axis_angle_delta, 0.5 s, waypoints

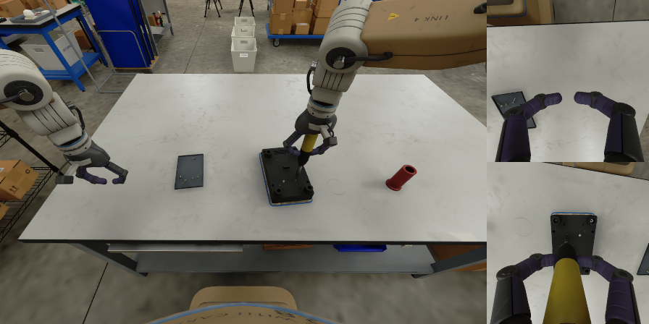R 466 -165 166, 0 1 -100, -9 100 1, 23, tips 0 -22 130, 0 18 131. L 411 372 107, -1 0 -100, 0 100 0, 17, tips 0 17 130, 0 -16 130. Base. Head 0 50. Camera 102 1 574, 64 0 -77, 0 -100 0

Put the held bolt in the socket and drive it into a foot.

right position: -0.1 0.0 -0.6; gripper: 0.9; thumb: 0.0 1.9 -1.2; index: 0.0 -2.9 -2.1
left position: 0.0 0.0 0.0; gripper: 1.7; thumb: 0.0 0.0 0.0; index: 0.0 0.0 0.0
base: 0.0 0.1 0.0
